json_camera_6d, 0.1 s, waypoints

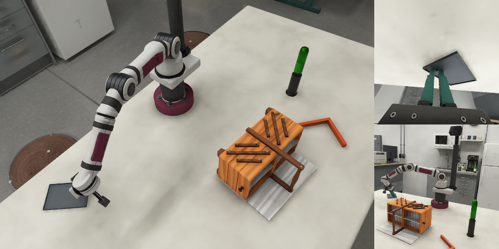R -369 219 1013, -38 25 89, -64 62 -45, 10. Camera 921, -6 -63 -78
{"arm": {"position": [-0.369, 0.219, 1.013], "rotation": [0.667, 0.741, 0.078, -0.638, 0.622, -0.453], "gripper": 0.010}}

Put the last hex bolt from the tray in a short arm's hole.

{"arm": {"position": [-0.369, 0.220, 1.013], "rotation": [0.676, 0.733, 0.072, -0.630, 0.626, -0.459], "gripper": 0.006}}
